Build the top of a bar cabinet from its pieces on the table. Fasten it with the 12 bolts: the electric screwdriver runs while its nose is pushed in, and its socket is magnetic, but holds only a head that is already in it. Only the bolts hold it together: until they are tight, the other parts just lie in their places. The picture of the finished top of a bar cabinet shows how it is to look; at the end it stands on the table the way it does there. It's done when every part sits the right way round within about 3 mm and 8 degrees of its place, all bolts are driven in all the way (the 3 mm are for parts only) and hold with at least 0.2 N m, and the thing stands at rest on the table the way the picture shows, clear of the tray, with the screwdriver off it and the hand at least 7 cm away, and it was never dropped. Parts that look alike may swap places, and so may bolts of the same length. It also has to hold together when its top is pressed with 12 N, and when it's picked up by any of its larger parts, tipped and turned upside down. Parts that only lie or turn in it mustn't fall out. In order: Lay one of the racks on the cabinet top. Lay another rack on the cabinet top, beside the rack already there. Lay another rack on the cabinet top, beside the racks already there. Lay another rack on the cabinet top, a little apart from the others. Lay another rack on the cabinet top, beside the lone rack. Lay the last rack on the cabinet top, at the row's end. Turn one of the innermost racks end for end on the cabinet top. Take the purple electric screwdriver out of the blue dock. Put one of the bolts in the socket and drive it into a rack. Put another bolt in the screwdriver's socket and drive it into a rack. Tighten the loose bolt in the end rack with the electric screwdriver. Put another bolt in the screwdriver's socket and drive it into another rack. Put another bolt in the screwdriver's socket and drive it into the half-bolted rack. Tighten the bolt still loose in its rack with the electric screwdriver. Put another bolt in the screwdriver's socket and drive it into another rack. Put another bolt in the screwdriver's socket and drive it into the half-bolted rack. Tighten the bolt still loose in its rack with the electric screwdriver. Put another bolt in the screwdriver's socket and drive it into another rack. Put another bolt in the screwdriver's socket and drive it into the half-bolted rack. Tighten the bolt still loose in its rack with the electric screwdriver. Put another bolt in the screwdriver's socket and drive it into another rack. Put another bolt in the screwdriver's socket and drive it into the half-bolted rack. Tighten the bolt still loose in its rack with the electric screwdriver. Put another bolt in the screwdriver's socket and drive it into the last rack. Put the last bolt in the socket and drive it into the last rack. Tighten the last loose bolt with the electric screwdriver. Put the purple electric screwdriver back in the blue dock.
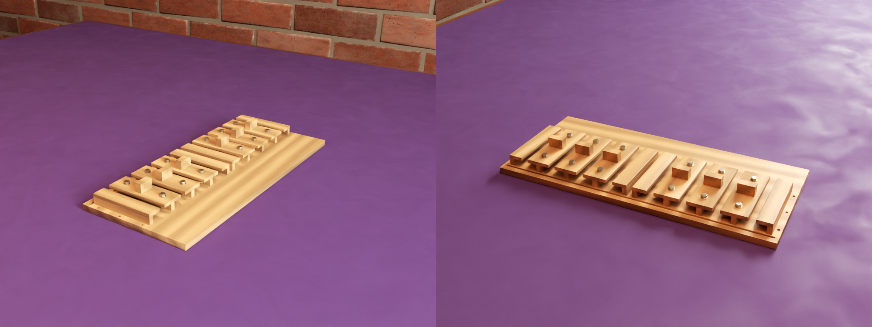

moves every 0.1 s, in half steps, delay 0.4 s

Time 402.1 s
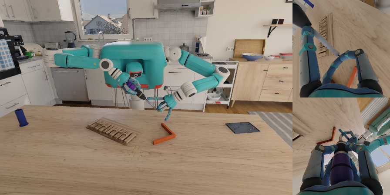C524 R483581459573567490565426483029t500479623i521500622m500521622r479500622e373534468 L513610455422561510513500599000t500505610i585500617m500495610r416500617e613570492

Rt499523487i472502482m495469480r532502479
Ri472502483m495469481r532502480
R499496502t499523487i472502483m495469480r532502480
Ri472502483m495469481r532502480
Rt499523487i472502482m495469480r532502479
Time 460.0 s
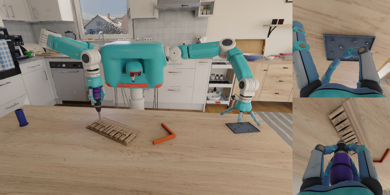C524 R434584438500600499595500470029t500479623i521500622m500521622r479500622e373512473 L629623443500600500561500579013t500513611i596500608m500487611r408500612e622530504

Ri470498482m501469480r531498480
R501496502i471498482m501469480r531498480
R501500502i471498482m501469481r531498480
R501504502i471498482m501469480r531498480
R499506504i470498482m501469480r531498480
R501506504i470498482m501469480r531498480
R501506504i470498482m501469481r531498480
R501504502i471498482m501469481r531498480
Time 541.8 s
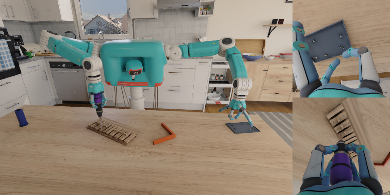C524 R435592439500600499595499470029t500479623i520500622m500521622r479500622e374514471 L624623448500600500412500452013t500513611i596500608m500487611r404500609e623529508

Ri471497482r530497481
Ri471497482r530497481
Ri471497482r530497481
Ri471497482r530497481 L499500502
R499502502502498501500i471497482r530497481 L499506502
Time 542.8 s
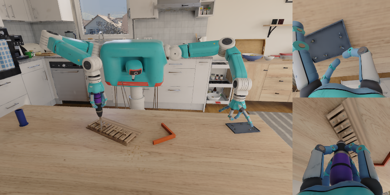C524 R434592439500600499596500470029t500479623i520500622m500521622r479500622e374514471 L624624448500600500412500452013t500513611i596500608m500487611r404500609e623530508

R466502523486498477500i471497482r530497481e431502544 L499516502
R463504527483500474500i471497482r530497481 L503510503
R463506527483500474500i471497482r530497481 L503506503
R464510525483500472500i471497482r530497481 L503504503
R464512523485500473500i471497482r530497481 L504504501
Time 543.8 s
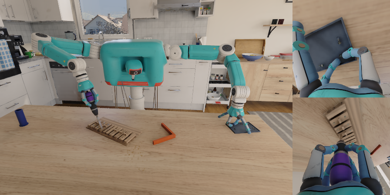C524 R423593446530593479591465479029t500479623i520500622m500521622r479500622e348517491 L624635448500600499411500455012t500513611i596500608m500487610r404500609e623539507

Ri471497482r530497481 Lt500502502
Ri471497482r530497481
Ri471497482r530497481
Ri471497482r530497481
Ri471497482m499468479r530497481
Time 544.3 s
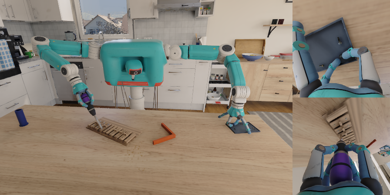C524 R417597450546583469584448484029t500479623i520500622m500521622r479500622e339522505 L624635448500600499411500455011t500512610i596500608m500488610r404500609e623539507

Ri471497482m499468479r530497481 Lm500497503
Ri471497482m499468479r530497481 Lt500502503
Ri471497482m499468479r530497481
Ri471497482m499468479r530497481 Lm500496503
Ri471497482r530497481 Lt500503503
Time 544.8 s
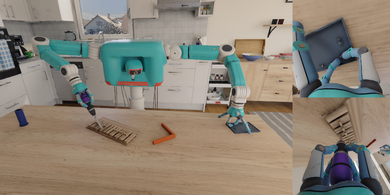C524 R416597451546583469584448484029t500479623i520500622m500521622r479500622e338522505 L625635448500600499411500455011t500513610i596500608m500488610r404500609e623539507

Ri471497482m499468480r530497481
Ri471497482m499468480r530497481 Lm500496503
Ri471497482m499468480r530497481 Lt500499502m500501502
R502494499i471497482m499468479r530497481 Lt500496501m500504501
R500492500i471497482m499468479r530497481 L501504502t500495500m500505500
R498486501i471497482m499468480r530497481 Lt500495500m500505500
R494478505i471497482m499468480r530497481 Lt500496500m500505500
R492474506i471497482m499468480r530497481 Lt500496501m500504501
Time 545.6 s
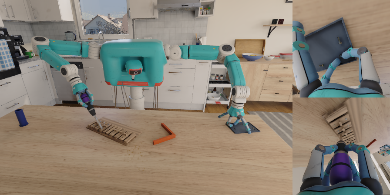C524 R416597451546583469584448484029t500479623i520500622m500521622r479500622e338522505 L625634448500600499411500455011t500512611i596500608m500488611r404500609e623539507

R491476508i471497482m499468479r530497481 Lt500501500m500500501
R494482507i471497482m499468479r530497481 Lt500499499i500500501m500503498r501500501
R495488503i471497482m499468480r530497481 Lt500498497i498500502m500504496r505500504
R498492501i471497482m499468480r530497481 Lt500497498i496500503m500504497
Ri471497482m499468480r530497481 Li495500504r505500504
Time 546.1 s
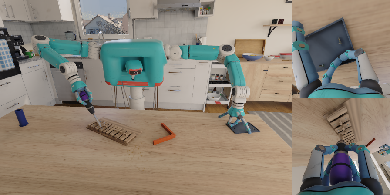C524 R415593451546583469584448484029t500479623i520500622m500521622r479500622e338520507 L625635448500600499411500455000t500505611i596500608m500494611r404500609e623539507

Ri471497482m499468479r530497481 Li495500504r505500504
R502494501i471497482m499468479r530497481 Lr505500504
Ri471497482m499468480r530497481 L499498502i496500503r505500504
Ri471497482m499468480r530497481 L501496502i495500503
Ri471497482m499468480r530497481 L501492502i495500503
Ri471497482m499468480r530497481 L499486502t500497498i496500503m500505497r503500502
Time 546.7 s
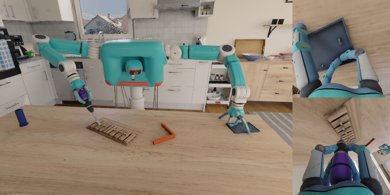C524 R414592452546583469584448484029t500479623i520500622m500521622r479500622e337519509 L625635448500600499411500455000t500506610i592500612m500494610r409500613e623539507

Ri471497482m499468480r530497481 L499486502t500496498i497500502m500506496r503500502
Ri471497482m499468480r530497481 L499486502i496500503m500507495r503500502
Ri471497482m499468480r530497481 Lt500496497i494500503r504500503
Ri471497482m499468480r530497481 Lt500496497i494500503m500508495r504500503
Ri471497482m499468480r530497481 Li494500503r503500502
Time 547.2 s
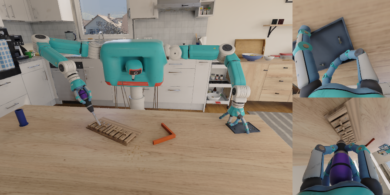C524 R414592452546584469584448484029t500479623i520500622m500521622r479500622e337519509 L625634448500600500411500455000t500505610i587500615m500494610r413500616e623538507

Ri471497482m499468480r530497481 Lr499500500
Ri471497482m499468480r530497481
Ri471497482m499468480r530497481 Lm500506495
Ri471497482m499468480r530497481 Lt500497498m500505496r499500499
Ri471497482m499468480r530497481 Lr501500501
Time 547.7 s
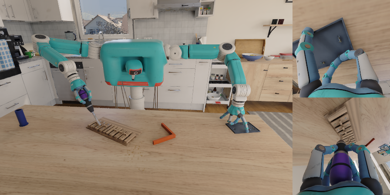C524 R414592452546583469584448484029t500479623i520500622m500521622r479500622e337519509 L625632448500600500411500455000t500505610i582500618m500494611r417500619e623537508

Ri471497482m499468480r530497481 Lt500498499m500504497
Ri471497482m499468480r530497481 Li497500502r501500500
Ri471497482m499468480r530497481 Li498500502m500503497r497500498
Ri471497482m499468480r530497481 Li499500501
Ri471497482m499468480r530497481 Lt500499499r499500499
Ri471497482m499469480r530497481 Lt500498499i499500500m500504498r498500499
Ri471497482m499469480r530497481 L501492502
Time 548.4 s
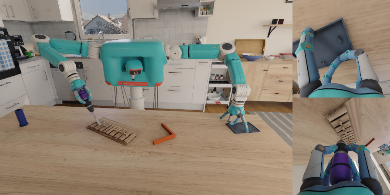C524 R414592452546583469584448484029t500479623i520500622m500521622r479500622e337519509 L625632448500600499411500455000t500505610i582500618m500495611r417500619e623537508

Ri471497482m499469480r530497481 L501486502i500500499r499500499
R499494502i471497482m499469480r530497481 L500474500502502501500i501500500r499500499
Ri471497482m499469480r530497481 L496464501501504502500m500504497
Ri471497482m499469480r530497481 L479460502500512506500r501500500
Ri471497482m499469480r530497481 L455466503499524510500r502500501
Ri471497482m499469480r530497481 L432472505499540516500
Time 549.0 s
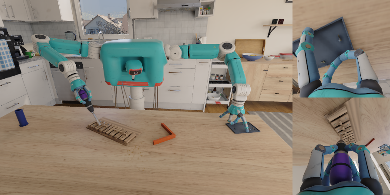C524 R414592452546583469584448484029t500479623i520500622m500521622r479500622e337519509 L625631448500600500411500455000t500505611i582500618m500495611r413500616e623535508

Ri471497482m499469480r530497481 L410480507498550522500i501500499r502500501
Ri471497482m499469480r530497481 L400482508497556524500r501500501
Ri471497482m499469480r530497481 L397484509495558526500
Ri471497482m499469480r530497481 L398484507490558526500i499500500
Ri471497482m499469480r530497481 L398486507488556528500
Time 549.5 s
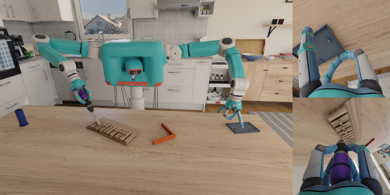C524 R414592452546583469584448484029t500479623i520500622m500521622r479500622e337519509 L615623449493600501404493472000t500504611i584500618m500495611r415500617e623529508

Ri471497482m499469480r530497481 L400484508486554527500i499500500
Ri471497482m499469480r530497481 L397484509483556528500i501500500
Ri471497482m499469480r531497481 L398482507481554528500
Ri471497482m499469480r531497481 L396484507479552529500
Ri471497482m499469480r530497481 L398484507475552528500
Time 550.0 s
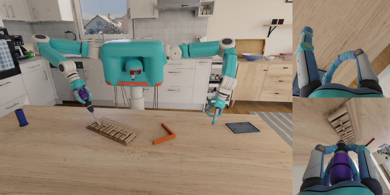C524 R414592452546583469584448484029t500479623i520500622m500521622r479500622e337519509 L588620450471596503407471525000t500504610i584500617m500495611r416500617e623531508

Ri471497482m499469480r531497481 L397484509473550529500
Ri471497482m499469480r531497481 L400486508471548529500
Ri471497482m499469480r531497480 L395486509468548530500
Ri471497482m499469480r531497480 L395486509466546530500
Ri471497482m499469480r531497480 L395486509466544530500
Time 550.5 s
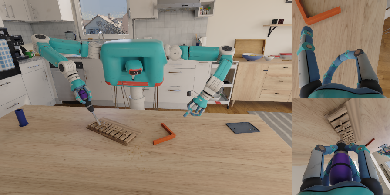C524 R414592452546584469584448484029t500479623i520500622m500521622r479500622e337519509 L559616452450586506441461571000t500504610i585500617m500495611r416500618e623542505

Ri471497482m499469480r531497480 L402486509464540529500
Ri471497482m499469480r531497480 L406486508464536529500e468562474
Ri471497482m499469480r531497480e502496499 L423488507470528523500
Ri471497482m499469480r531497480 L449490504479518515500
Ri471497482m499469480r531497480 L474494503487510509500
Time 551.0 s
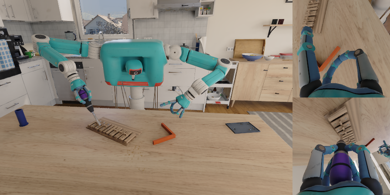C524 R414592452546583469584448484029t500479623i520500622m500521622r479500622e337519509 L531613454432572509488477596000t500504610i585500617m500495611r416500618e618561500

Ri471497482m499469480r531497480
Ri471497482m499469480r531497480 L500496500
Ri471497482m499469480r531497480
Ri471497482m499469480r531497480
Ri471497482m499469480r531497480
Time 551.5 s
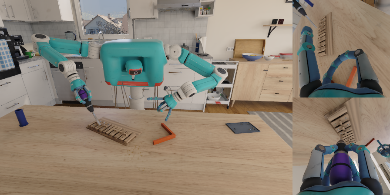C524 R414592452546583469584448484029t500479623i520500622m500521622r479500622e337518509 L513610456422562510513500599000t500504610i585500617m500495611r416500618e611572495

R503494503i471497482m499469480r531497480
R513490504501500498500i471497482m499469480r531497480
R527484506502498492500i471497482m498469480r531497480
R547476510505498489500i471497482m498469480r531497480
R561472514506498485500i471497482m498469480r531497480
R570470516507498483500i471497482m498469480r531497480
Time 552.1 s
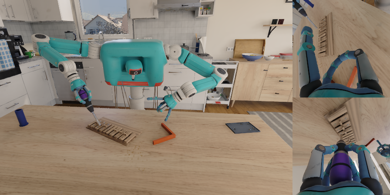C524 R414592452546583469584448484029t500479623i520500622m500521622r479500622e337519509 L513610455422561510513501599000t500504610i585500617m500495611r416500618e611572495

R575470516509498484500i471497482m498469480r531497480
R575470514509498484500i471497482m498469480r531497480e528498456
R576470512509496482500i471497482m498469480r531497480
R576472512509496482500i471497482m498469480r531497480
R576472512509498484500i471497482m498469480r531497480
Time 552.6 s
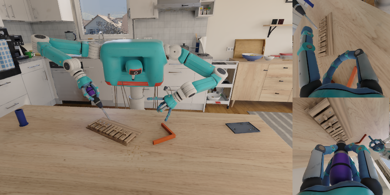C524 R427587454555580474578440482029t500479623i520500622m500521622r479500622e340519503 L513610455422561510513500599000t500504610i585500617m500495611r416500618e611572495

R577472514507498483500i471497482m498469480r531497480
R577474514507496483500i471497482m498469480r531497480e541504454
R576478512508496486500i471497482m498469480r531497480
R571484508508498488500i471497482m498469480r531497480 L499498502
R563492504505498491500i471497482m498469480r531497480
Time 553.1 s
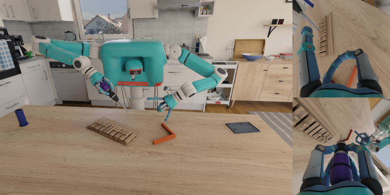C524 R448581458567572483569431478029t500479623i520500622m500521622r479500622e348520491 L513610455422561510513500599000t500504610i585500617m500495611r416500618e611572495

R556496502502498494500i471497482m498469480r531497480
R549500498i471497482m498469480r531497480
R543504496i471497482m498469480r531497480e540512472
R535508496i471497482m498469480r531497480
R525508499i471497482m498469480r531497480
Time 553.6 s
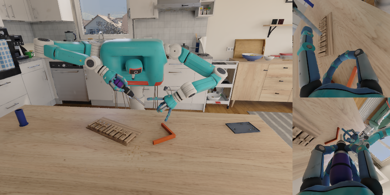C524 R468577460575565489561425475029t500479623i520500622m500521622r479500622e359523479 L513610455422561510513500599000t500504610i585500617m500495611r416500618e611572495

R516504501i471497482m498469480r531497480
R510500501i471497482m498469480r531497480
Ri471497482m498469480r531497480
R501496502i471497482m498469480r531497480
Ri471497482m498469480r531497480
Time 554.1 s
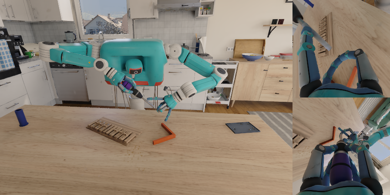C524 R479579459576564490561424475029t500479623i520500622m500521622r479500622e368527472 L513610455422561510513500599000t500504610i585500617m500495611r416500618e611572495

Ri471497482m498469480r531497480
Ri471497482m498469480r531497480
Ri471497482m498469480r531497480
Ri471497482m498469480r531497480
Ri471497482m498469480r531497480
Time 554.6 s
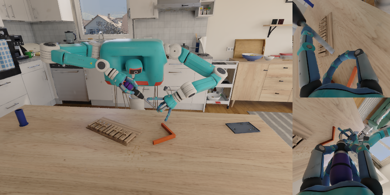C524 R480580459576564490561424475029t500479623i520500622m500521622r479500622e370528471 L513610455422561510513500599000t500504610i585500617m500495611r416500618e611572495

Ri471497482m498469480r531497480
Ri472497482m498469480r531497480
Ri472497482m498469480r531497480
Ri472497482m498469480r531497480
Ri472497482m498469480r531497480
Ri472497482m498469480r531497480
Ri472497482m498469480r531497480
Ri472497482m498469480r531497480
R501496502i472497482m498469480r531497480
R503500503i472497482m498469480r531497480
R505502504i472497482m498469480r531497480 Lm500504497
R507504504i472497482m498469480r531497480
R508502502i472497483m498469481r531497480 L501494502
R506502502i472497483m498469481r531497480
R503500503i472497483m498469481r531497480
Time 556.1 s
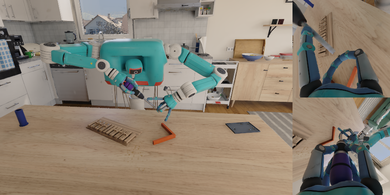C524 R481581459576564490561424475029t500479623i520500622m500521622r479500622e370529471 L513610455422561510513500599000t500504610i585500617m500495611r416500618e611572495

R503498503498498499500i472497483m498469481r531497480
R501496502494494500500i472497483m498469481r531497480
R501496504489490503500i472497483m498469481r531497480
R501496504487488502500i472497483m498469481r531497480
R501494502485488502500i472497483m498469481r531497480
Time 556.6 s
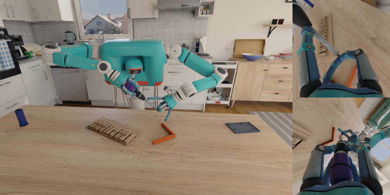C524 R482583459576564490561424475029t500479623i520500622m500521622r479500622e371531470 L513610456422561510513500599000t500504610i585500617m500495611r416500618e611572495

R502494499485488502500i472497483m498469481r531497480
R502496499485486502500i472497483m498469481r531497480
R500496500485486502500i472497483m498469481r531497480
R498496501485488502500i472497483m498469481r531497480
R498496501485488502500i472497483m498469481r531497480
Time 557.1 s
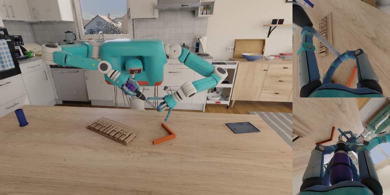C524 R483583459576564490563424488029t500479623i520500622m500521622r479500622e372530469 L513610456422561510513500599000t500504610i585500617m500495611r416500618e611572495

R499498504489490501500i472497483m498469481r531497480
R499498502504506499500i472497483m498469481r531497480
R499496502524522497500i472497483m498469481r531497480
R499496502537532494500i472497483m498469481r531497480
R501496502543536494500i472497483m498469481r531497480
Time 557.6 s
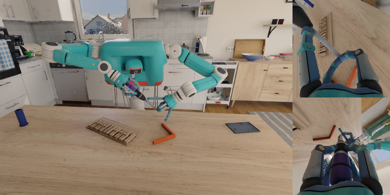C524 R483583459576564490565424506029t500479623i520500622m500521622r479500622e373527469 L513610456422561510513500599000t500504610i585500617m500495611r416500618e611572495

R501496502545538495500i472497483m498469481r531497480
R501494502545538495500i472497483m498469481r531497480
R499496502543538494500i472497483m498469481r531497480
R502496501535532496500i472497483m498469481r531497480e498518501
R502494501508508500500i472497483m498469481r531497480
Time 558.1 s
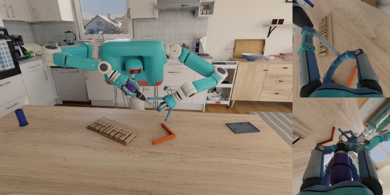C524 R483583459576564490561424477029t500479623i520500622m500521622r479500622e372532470 L513610455422561510513500599000t500504610i585500617m500495611r416500618e611572495

R504492501480482505500i472497483m498469481r531497480
R504492501462466508500i472497483m498469481r531497480 Lt500499500
R504492501453460509500i472497483m498469481r531497480
R504492501451456511500i472497483m498469481r531497480
R504492501453456511500i472497483m498469481r531497480
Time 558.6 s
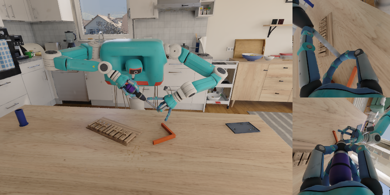C524 R483583459575565489548435441029t500479623i520500622m500521622r479500622e371537470 L513610455422561510513500599000t500504610i585500617m500495611r416500618e611572495

R504492501455458510500i472497483m498469481r531497480 Lt500498499
R503492503460464509500i472497483m498469481r531497480e516460496
R501492502482482505500i472497483m498469481r531497480
R499492502504504501500i472497483m498469481r531497480
R498494501521520498500i472497483m498469481r531497480
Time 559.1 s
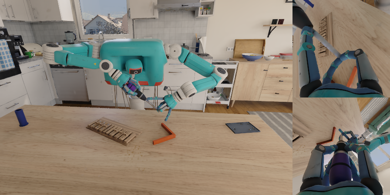C524 R484582459573567490566426490029t500479623i520500622m500521622r479500622e375528468 L513610455422561510513500599000t500505611i585500617m500495611r416500618e611572495

R495492503529528494500i472497483m498469481r531497480
R491492502529528492500i472497483m498469481r531497480
R487492502525524493500i472497483m498469481r531497480
R480490503519518491500i472497483m498469481r531497480 Lm500505496
R480490503511512491500i472497483m498469481r531497479
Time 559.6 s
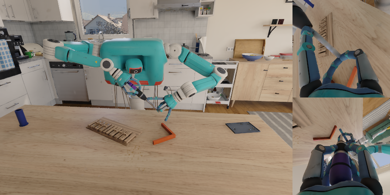C524 R484582459572569490569428504029t500479623i520500622m500521622r479500622e377524468 L513610455422561510513500599000t500504611i585500617m500495611r416500618e611571496

R485488500i472497483m498469481r531497479 Lt500498498m500504497
R494486500i472497483m498469481r531497480 L499498502m500503498
R498490499500500500500i472497483m498469481r531497480
R501498502i472497483m498469481r531497480
Ri472497483m498469481r531497480
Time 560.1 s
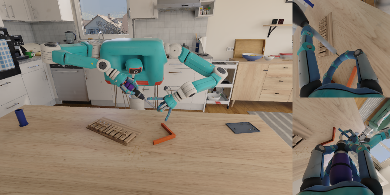C524 R481581459575565490561425476029t500479623i520500622m500521622r479500622e370529471 L513610455422561510513500599000t500504611i585500617m500496610r416500618e611571496

Ri472497483m498469481r531497480
Ri472497483m498469481r531497480
Ri472497483m498469481r531497480
Ri472497483m498469481r531497480
Ri472497483m498469481r531497480
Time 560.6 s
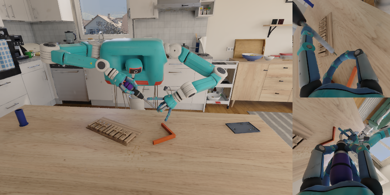C524 R480580459576565490561425475029t500479623i520500622m500521622r479500622e370529471 L513610456422561510513500599000t500504611i585500617m500496610r416500618e611571496

Ri472497483m498469481r531497480
Ri472497483m497469481r531497480
Ri472497483m497469481r531497480
Ri472497483m497469481r531497480
Ri472497483m497469481r531497480
Ri472497483m497469480r531497479
Ri472497483m497469480r531497479
Ri472497483m497469481r531497480
Ri472497483m497469481r531497480
Ri472497483m497469481r531497480
Ri472497483m497469480r531497479
Ri472497483m497469480r531497479
Ri472497483m497469480r531497479
Ri472497483m497470481r531497479
Ri472497483m497470481r531497479
Ri472497483m497470481r531497479
Ri472497483m497469480r531497479
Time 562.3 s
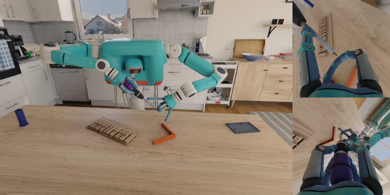C524 R480580459576565490561425475029t500479623i520500622m500521622r479500622e370529471 L513610456422561510513500599000t500504611i585500617m500496610r416500618e611571496

Ri472497483m497469480r531497479
Ri472497483m497470480r531497479
Ri472497483m497470481r531497479
Ri472497483m497470481r531497479
Ri472497483m497470481r531497479
Ri472497483m497470481r531497479
Ri472497483m497470481r531497479
Ri472497483m497470481r531497479
Ri472497483m497470481r531497479
Ri472497483m497470481r531497479
R498496501i472497483m497470481r531497479 L502494501i500500499r500500499
R491500503i472497483m497470481r531497479 L506490500t500502499i504500497m500499499r496500497
R479500502499500502500i472497483m497470481r531497479 L513486500t500506500i509500493m500494500r491500493
R467496492502500509500i472497483m497470481r531497479 L522480496t500509501i510500493m500491501r490500493
R458488479503500520500i472497483m497470481r531497479 L530478484i508500494r492500494
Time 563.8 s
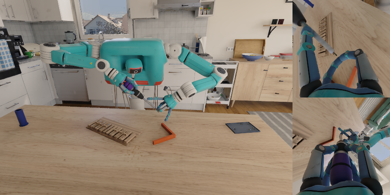C524 R480580459576565490561425475029t500479623i520500622m500521622r479500622e370529471 L513610456422561510513500599000t500504611i585500617m500496610r416500618e611571496

R456480464504500530500i472497483m497470481r531497479 L532486462499498498500i505500496r495500496
R455474453505500539500i472496483m497470481r531497479 L530496440499494496500r497500497
R459474448507500542500i472496483m497470481r531497479 L529504423498490493500
R463478448507500542500i472496483m497470481r531497479 L530508419498484491500
R463482448504500543500i472496483m497470481r531497479 L537508432501474488500
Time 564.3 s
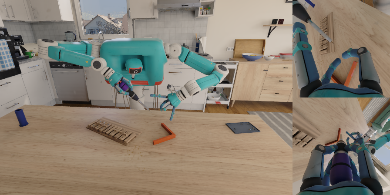C524 R472580456569572490568432474029t500479623i520500622m500521622r479500622e367524473 L518607453422562510513501599010t500512611i594500610m500489611r406500611e613568497

R465486448504500543500i472496483m497470481r531497479 L546504451503462484500
R467492449505502541500i472496483m497470481r531497479 L553500470503450482500r500500501
R469498449505502541500i472496483m497470481r531497479e564480481 L558498481503442484500
R472504452505500539500i472496483m497470481r531497480 L558498486501438488500
R477510458505500533500i472496483m497470481r531497480 L557498490503438490500
